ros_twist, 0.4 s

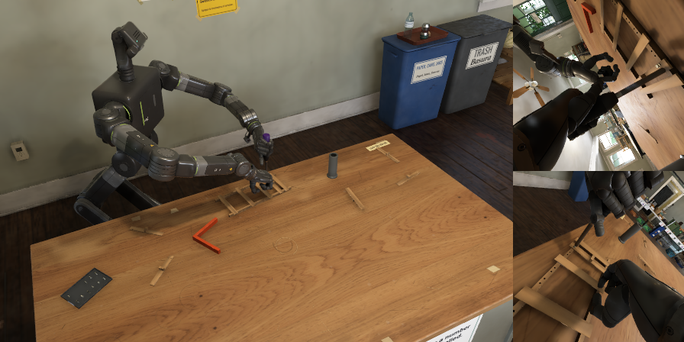R 581 -98 801, 0 0 -100, 66 76 0, 3, tips 18 34 107, 18 61 108, 7 43 74, -10 40 66, -21 39 60. L 624 29 918, 94 -16 -29, 19 98 5, 0, tips 62 -98 79, 21 -35 83, 5 -29 70, -11 -27 65, -29 -45 75. Base. Camera 978 -1519 2001, -22 77 -59, 97 25 -5

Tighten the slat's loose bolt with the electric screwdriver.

right_twist: {linear: {x: 0.001, y: 0.000, z: -0.001}, angular: {x: 0.00, y: 0.00, z: 0.00}}
right_gripper: {position: 0.003}
right_thumb: {thumb_x: 0.000, thumb_y: 0.000, thumb_z: 0.000}
right_index: {index_x: 0.000, index_y: 0.000, index_z: 0.000}
right_middle: {middle_x: 0.000, middle_y: 0.000, middle_z: 0.000}
right_ring: {ring_x: 0.000, ring_y: 0.000, ring_z: 0.000}
right_little: {little_x: 0.000, little_y: 0.000, little_z: 0.000}
left_twist: {linear: {x: -0.004, y: 0.000, z: 0.024}, angular: {x: 0.00, y: 0.00, z: 0.00}}
left_gripper: {position: 0.000}
left_thumb: {thumb_x: 0.000, thumb_y: 0.000, thumb_z: 0.000}
left_index: {index_x: 0.000, index_y: 0.000, index_z: 0.000}
left_middle: {middle_x: 0.000, middle_y: 0.000, middle_z: 0.000}
left_ring: {ring_x: 0.000, ring_y: 0.000, ring_z: 0.000}
left_little: {little_x: 0.000, little_y: 0.000, little_z: 0.000}
cmd_vel: {linear: {x: 0.000, y: 0.000}, angular: {z: 0.000}}
